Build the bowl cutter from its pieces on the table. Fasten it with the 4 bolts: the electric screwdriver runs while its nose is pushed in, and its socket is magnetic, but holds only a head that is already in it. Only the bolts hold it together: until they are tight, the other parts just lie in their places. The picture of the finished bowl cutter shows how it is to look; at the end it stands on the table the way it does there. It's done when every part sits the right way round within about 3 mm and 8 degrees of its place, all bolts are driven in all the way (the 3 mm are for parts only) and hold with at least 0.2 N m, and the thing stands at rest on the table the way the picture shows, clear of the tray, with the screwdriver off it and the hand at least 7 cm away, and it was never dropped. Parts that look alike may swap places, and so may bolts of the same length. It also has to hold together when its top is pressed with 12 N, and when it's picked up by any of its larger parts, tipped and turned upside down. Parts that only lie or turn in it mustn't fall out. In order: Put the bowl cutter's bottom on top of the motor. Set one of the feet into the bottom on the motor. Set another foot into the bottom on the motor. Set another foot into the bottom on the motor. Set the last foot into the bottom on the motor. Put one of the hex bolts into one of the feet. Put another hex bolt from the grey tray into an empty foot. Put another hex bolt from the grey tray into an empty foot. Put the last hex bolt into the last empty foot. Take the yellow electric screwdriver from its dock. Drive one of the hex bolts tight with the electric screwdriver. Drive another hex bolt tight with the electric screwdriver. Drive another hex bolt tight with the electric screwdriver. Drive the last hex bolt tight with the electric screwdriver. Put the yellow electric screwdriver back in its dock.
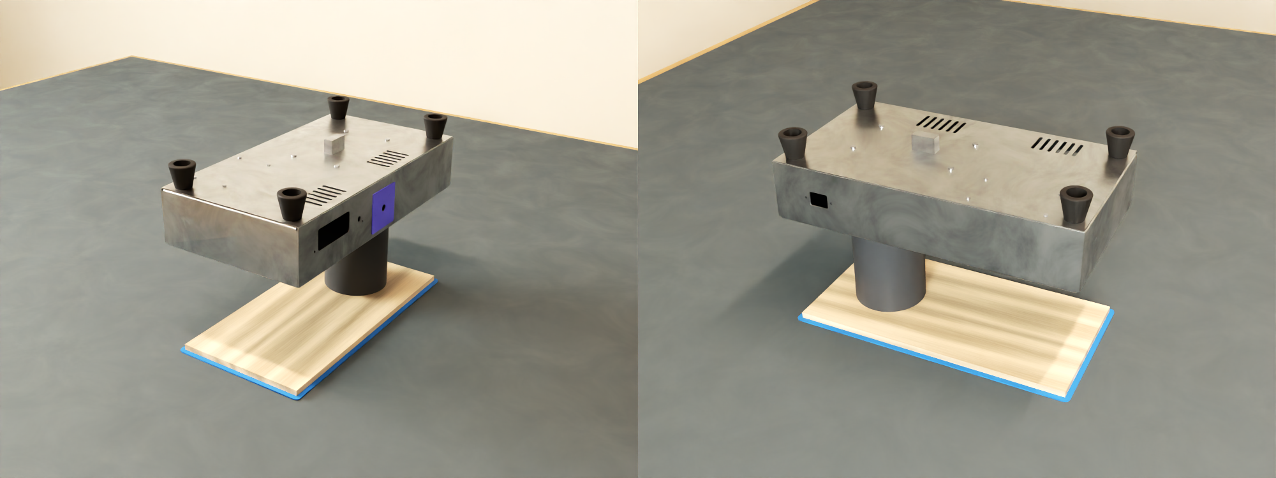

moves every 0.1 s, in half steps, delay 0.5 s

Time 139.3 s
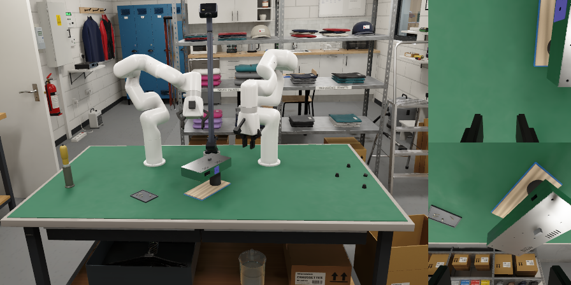C518 R469636699496587450600500492089e381571784 L539649667499600500422499563034e583564762

L605506490
L602508490
L604510491
L605510490
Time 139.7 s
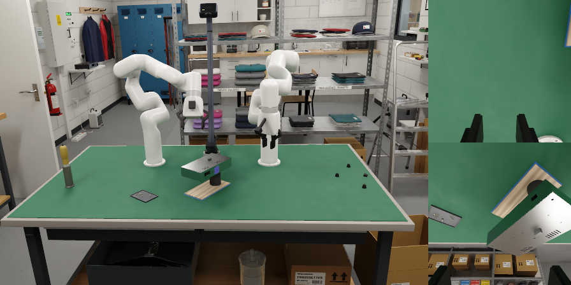C518 R469636699496587450600500492089e381571784 L562649665499600500422499563034e585566768

L606512491
L601514491
L604516491
L599516490
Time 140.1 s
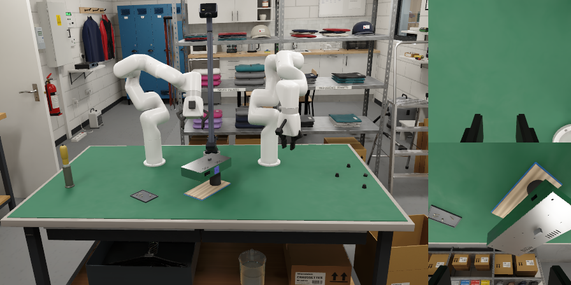C518 R469636699496587450600501492089e381571784 L584650664499600500422499563034e585567769

L602520490
L601524491
L599524490
L598526488
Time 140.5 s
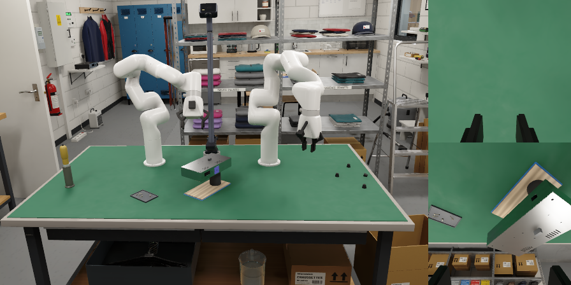C518 R469636699496587450600501492089e381571784 L608653662499600500422499563034e584565764

L599530490
L597534490
L595540491
L592548491500500497500
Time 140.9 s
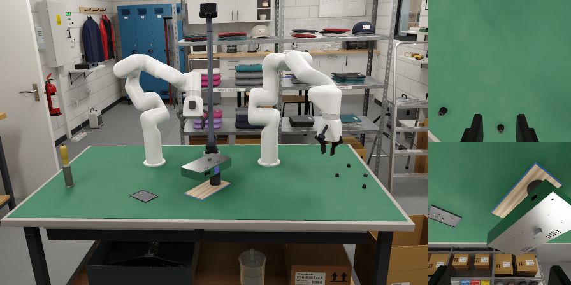C518 R469636699496587450600501492089e381571784 L630658660499600500422499563034e582563751

L584560491
L568570489e529550416
L550572495
L528566495497500500500
